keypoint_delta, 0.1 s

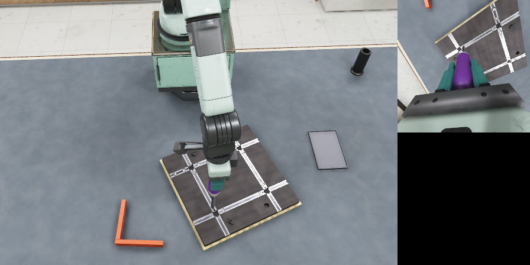R 44 881 488, -1 100 0, -9 0 100, 34. Camera 1071, 0 81 58, 100 0 0

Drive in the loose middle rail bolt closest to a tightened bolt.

R501501499499500508501500488
